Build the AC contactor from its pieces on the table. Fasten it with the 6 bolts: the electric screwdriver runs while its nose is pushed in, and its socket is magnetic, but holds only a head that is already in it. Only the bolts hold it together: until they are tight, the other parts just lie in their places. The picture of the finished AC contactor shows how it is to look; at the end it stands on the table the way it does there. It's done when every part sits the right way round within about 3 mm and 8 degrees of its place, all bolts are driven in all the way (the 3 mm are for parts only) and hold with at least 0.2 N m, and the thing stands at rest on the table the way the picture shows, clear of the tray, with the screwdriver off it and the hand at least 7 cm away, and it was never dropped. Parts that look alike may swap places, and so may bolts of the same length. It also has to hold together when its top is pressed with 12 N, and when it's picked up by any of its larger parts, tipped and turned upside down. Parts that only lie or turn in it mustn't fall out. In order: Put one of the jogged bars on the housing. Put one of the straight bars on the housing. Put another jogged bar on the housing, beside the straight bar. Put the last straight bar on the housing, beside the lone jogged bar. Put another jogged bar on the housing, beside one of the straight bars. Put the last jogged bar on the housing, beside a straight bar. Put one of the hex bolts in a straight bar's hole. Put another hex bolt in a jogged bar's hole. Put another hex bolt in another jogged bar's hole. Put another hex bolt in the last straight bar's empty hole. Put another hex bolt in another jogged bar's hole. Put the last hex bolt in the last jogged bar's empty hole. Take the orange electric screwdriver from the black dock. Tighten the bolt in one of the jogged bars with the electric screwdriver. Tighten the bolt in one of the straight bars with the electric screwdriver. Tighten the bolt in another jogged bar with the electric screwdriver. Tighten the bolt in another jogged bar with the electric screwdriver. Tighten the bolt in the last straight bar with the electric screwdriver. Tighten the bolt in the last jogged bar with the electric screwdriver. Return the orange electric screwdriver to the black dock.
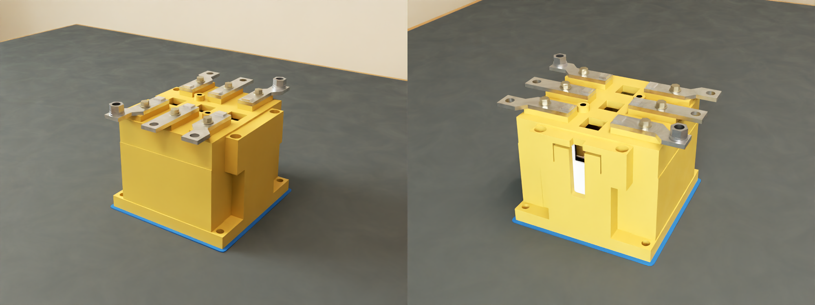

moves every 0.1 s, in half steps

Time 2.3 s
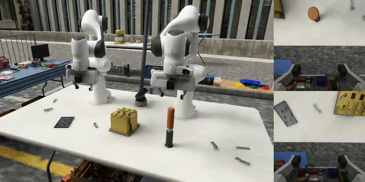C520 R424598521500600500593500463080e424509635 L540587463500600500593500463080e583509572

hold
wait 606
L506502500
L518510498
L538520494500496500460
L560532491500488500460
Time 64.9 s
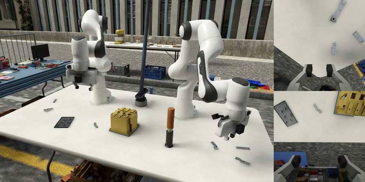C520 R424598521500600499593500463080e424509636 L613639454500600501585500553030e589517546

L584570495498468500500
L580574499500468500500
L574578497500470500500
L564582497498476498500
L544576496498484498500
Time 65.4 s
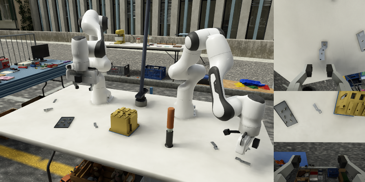C520 R424598521500600499593500463080e424509636 L632659453500600500568500573030e594528530

L524562498498490500500
L510542498
L504524498
hold
L500502500
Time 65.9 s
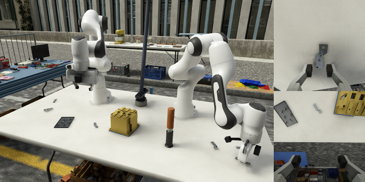C520 R424598521500600500593500463080e424509635 L635667453500600500566500575030e596535524

hold
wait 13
L500504500
L500512500
L500520498
L502520498
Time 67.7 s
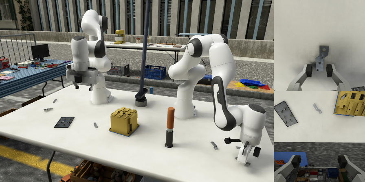C520 R424598521500600500593500463080e424509635 L634670452500600500566500575030e596536523

L502514500
L502508500
L500506498500500500481
L500506500
hold
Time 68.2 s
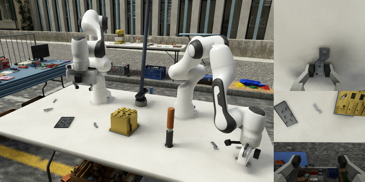C520 R424598521500600500593500463080e424509635 L635672452500600500566500575017e597538522

hold
hold
hold
hold
L500500500500500500490
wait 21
L500496500
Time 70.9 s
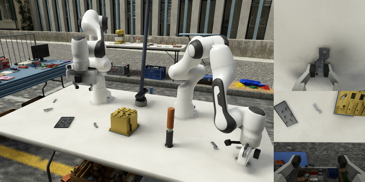C520 R424598521500600500593500463080e424509635 L635672452499600500566500575017e597538522

L498482500
L494462502
L482438508502502504500
L468422516502504510500
L448414521502504514500
